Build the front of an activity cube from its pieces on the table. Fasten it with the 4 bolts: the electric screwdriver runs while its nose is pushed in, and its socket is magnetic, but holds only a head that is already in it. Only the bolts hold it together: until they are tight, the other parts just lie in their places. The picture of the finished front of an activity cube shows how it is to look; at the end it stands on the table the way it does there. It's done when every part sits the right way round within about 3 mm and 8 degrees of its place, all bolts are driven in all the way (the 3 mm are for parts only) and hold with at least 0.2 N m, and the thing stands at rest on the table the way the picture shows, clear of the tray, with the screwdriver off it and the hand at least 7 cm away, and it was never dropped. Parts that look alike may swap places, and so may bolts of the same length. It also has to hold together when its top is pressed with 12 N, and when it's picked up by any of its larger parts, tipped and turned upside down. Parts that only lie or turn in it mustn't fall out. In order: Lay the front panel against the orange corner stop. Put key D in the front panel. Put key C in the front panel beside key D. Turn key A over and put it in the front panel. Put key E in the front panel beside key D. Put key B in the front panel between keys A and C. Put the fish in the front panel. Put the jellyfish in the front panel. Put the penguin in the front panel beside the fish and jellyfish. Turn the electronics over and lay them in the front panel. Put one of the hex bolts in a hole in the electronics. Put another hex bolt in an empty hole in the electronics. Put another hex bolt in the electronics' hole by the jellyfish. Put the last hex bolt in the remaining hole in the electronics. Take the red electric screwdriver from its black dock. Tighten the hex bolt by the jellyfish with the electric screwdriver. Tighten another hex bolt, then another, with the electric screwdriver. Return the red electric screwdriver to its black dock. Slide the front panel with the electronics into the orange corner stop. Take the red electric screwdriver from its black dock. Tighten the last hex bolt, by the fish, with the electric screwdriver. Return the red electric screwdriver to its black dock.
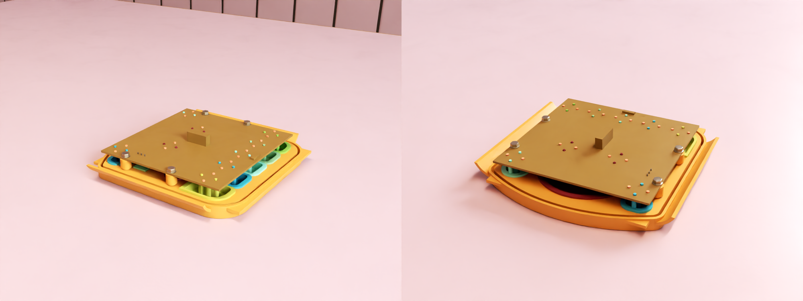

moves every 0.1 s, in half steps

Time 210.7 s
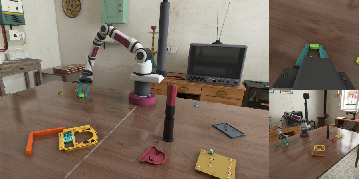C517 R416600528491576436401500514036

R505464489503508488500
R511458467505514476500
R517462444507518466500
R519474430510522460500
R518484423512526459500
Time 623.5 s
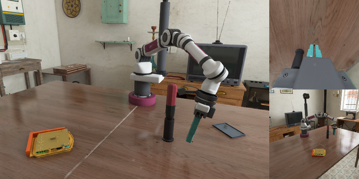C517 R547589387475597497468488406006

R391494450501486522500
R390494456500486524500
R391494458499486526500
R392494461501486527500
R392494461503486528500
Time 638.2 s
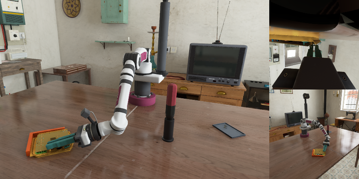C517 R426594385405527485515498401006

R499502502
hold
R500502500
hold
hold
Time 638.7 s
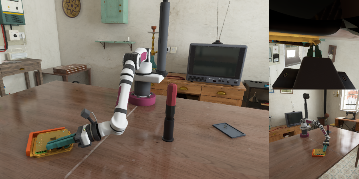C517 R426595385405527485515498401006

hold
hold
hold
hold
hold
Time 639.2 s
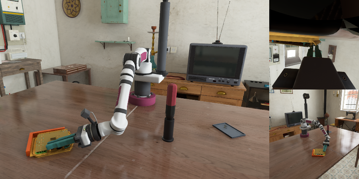C517 R426595385405527485515498401006

hold
hold
hold
hold
hold
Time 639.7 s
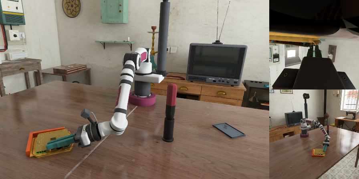C517 R426595385405527485515498401006

hold
R500500500500502500514
R500500500500502500507
R500500500500500500500
hold
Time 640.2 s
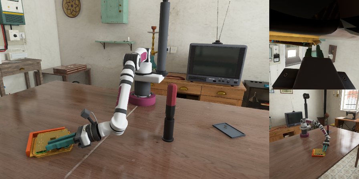C517 R426595385405527486514498401013

hold
hold
hold
hold
hold
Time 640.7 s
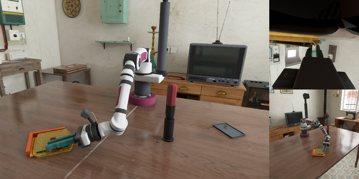C517 R426595385405527486514498401013

hold
hold
hold
hold
hold
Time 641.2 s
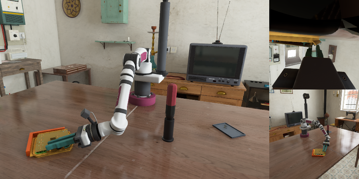C517 R426595385405527486514498401013

hold
hold
hold
hold
hold
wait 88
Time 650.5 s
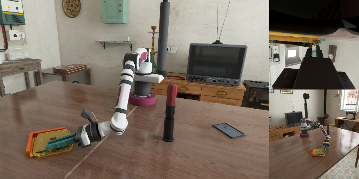C517 R426595385405527486514498401013

R505492503
R513480506501500498500
R532470502502500490505
R558468494507500481500
R585472484508500473500
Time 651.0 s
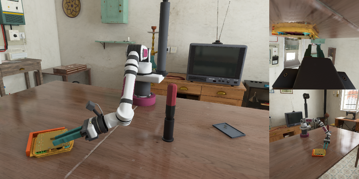C517 R435589384408536486515499401018

R600482478509500471497
R609490480510500469500
R611494483508500468500
R614496487507498470500
R619496491509498471500
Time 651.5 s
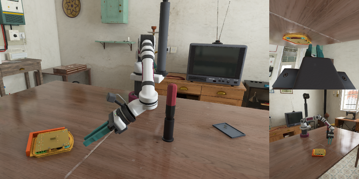C517 R464587379420559488516502401015

R619498496510498469500
R616502497510498469500
R616502501510498469500
R620502507509496471500
R622502513509496471500
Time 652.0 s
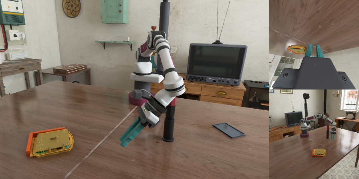C517 R495587380438578492519505402015

R622502513509496471500
R622502513508494473500
R622502513508494473500
R620504518508494473500
R614504524507494475500
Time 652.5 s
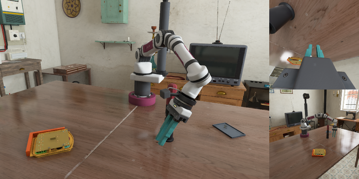C517 R526587383458591495525506403015

R611504532506494477500
R610502533506492477500
R612502534508492477500
R611502536507494479500
R610502542507494481500
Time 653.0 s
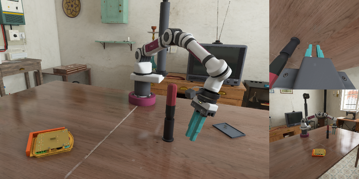C517 R554588391475597497532506405015

R606500547504492482500
R604500552504492482500
R602502556505492485500
R599502561504492486500
R598502570504492486500
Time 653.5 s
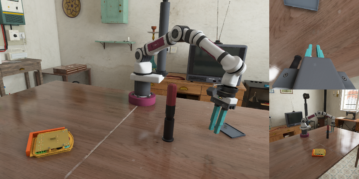C517 R581588405487599498539503408015

R595500575504492486500
R589498579503492488500
R582502584502492490500
R577504591502492490500
R569510589504494491500
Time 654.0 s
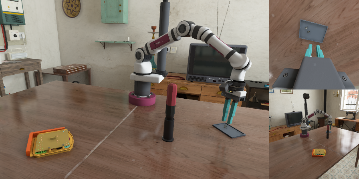C517 R603588426496600499546501411015

R559514582503494493500
R541522563503494493500
R524528540503494495500
R509526518
R504514506
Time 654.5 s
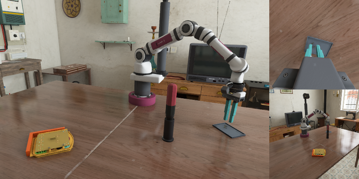C517 R610594438499600500550500413015

hold
R500500500
hold
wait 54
R497506497
R494514495
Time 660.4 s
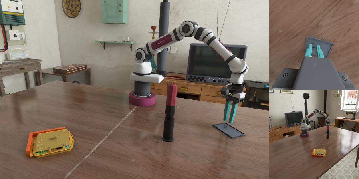C517 R610595437500600501550501413015

R487520490
R481524484
R486522487
R496518494
R500514500
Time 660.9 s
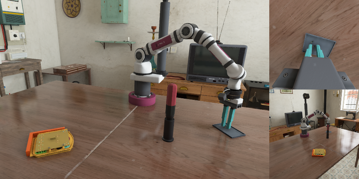C517 R607601435500600501550501413015

R502510501498500499500
R502506501
hold
hold
R500500500500500500492
hold
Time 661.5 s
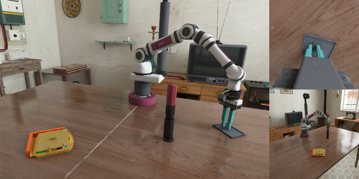C517 R608602435500600500550500413015

hold
hold
hold
R499500497500502500496
R498500495500502500504
R498500495500500500500
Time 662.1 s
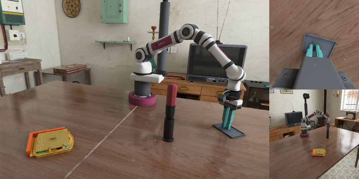C517 R607602434500600500549500413011

R497500492
R497500492
R496500494
hold
R500500500500500500515
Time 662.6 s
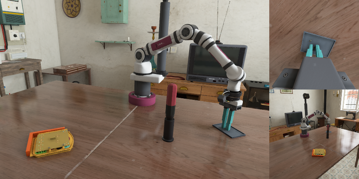C517 R607602433500600500549500413011

R500500500500500500505
hold
hold
hold
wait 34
R502494501500502500500
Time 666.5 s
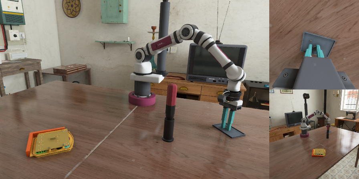C517 R607602433500600500549500413016

R502482501500506500494
R505478503500520500500
R511480505500538500500
R513484510500550500500
R514484513501558498500
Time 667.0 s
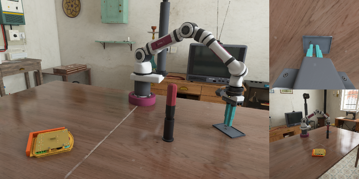C517 R609597434500600499522499402009

R515484511503564499500
R515482509502566501500
R515484509500562500500
R515486509500556500500
R512498508501540498500
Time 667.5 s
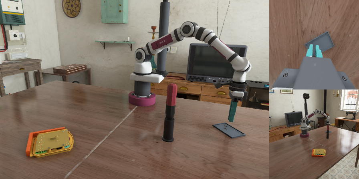C517 R613593437500600500468499405009

R505512503501522498500
R502514501500510500500
hold
R500502500
hold
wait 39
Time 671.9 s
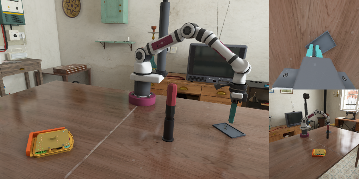C517 R613595437500600500461500408009

R497502501500500500505
R491508505
R483514508500502500497
R475518511
R473520512
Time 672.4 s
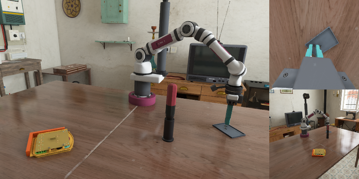C517 R609598439500600499460500408011

R481518507
R492516503
R499514502
R500512500
hold
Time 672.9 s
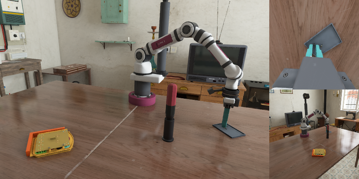C517 R608602439500600500461500408011

hold
R500500500500500500489
hold
hold
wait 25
R500498500
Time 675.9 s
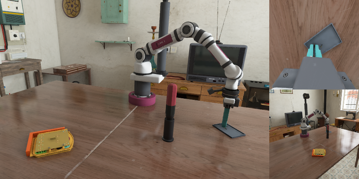C517 R608602439500600500461500408006

R498486499501502498500
R495470497500506496500
R478460490499522488500
R456456482498542479500
R429462476499552473500
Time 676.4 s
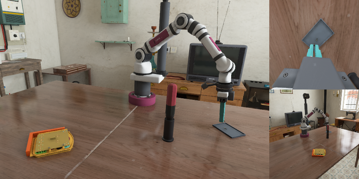C517 R601593437512599497442504418006

R412470477501556474500
R407480477503554475500
R411486478504548478500
R419492480505542480500
R426492483506540483500
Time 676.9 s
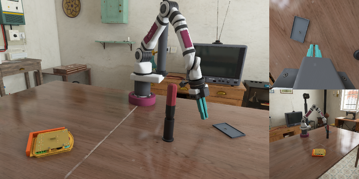C517 R579588432531594490416522451006

R434494485506538483500
R435498483506538483500
R431500483508542482500
R423498484511548476500
R415498485513554473500
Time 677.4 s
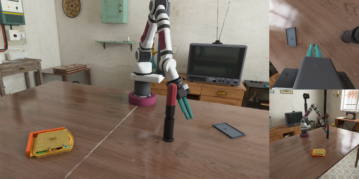C517 R560587428544588481410542488006

R404500484516560470500
R401498485519562469500
R402494483520564467500
R400494487521564468500
R397496490521562468500
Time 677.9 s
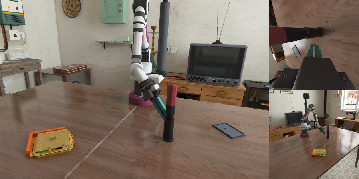C517 R534585425554577466436564543006

R394498491521562468500
R393498488520562465500
R391498487520562465500
R392500490520560465500
R391500487519560463500
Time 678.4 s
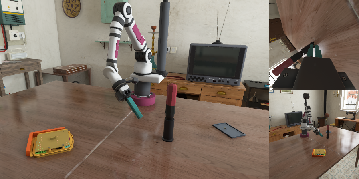C517 R506585423555566449491565575006

R390500484518560462500
R391500483515558463500
R389498482513556462500
R390498484511556461500
R389498488509554462500
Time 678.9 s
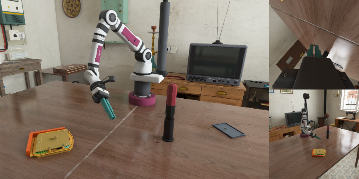C517 R477584419545555430551548571006

R389498488504552462500
R385498486502548461500
R385500486500546462500
R387502487497544463500
R386508485494544464500
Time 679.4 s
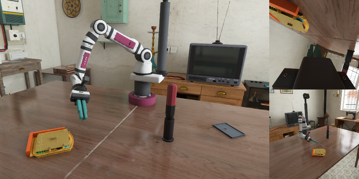C517 R450584417532543416585527546006

R387516483493540464500
R401522485490538465500
R423528486489536466500
R454532490490524478500
R483532494494512489500
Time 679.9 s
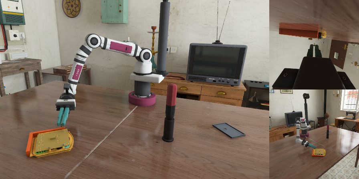C517 R427591414515527405599502516006

R499522497
hold
hold
hold
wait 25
R500502500
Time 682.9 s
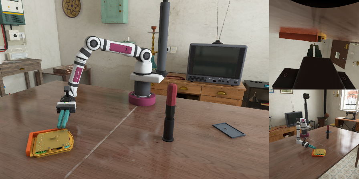C517 R427593414514527405599501515006

R500504500
R500504500
R500504500501500498500
R501504498
R501504498
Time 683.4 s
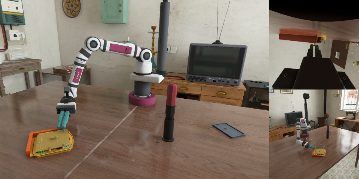C517 R427594414515527405599500515006

R500504500
R499504502
R499504502
R502502501
hold
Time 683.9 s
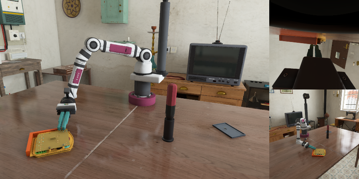C517 R427595414515527405599500515006

hold
R499500502
R498500499
hold
R499500497
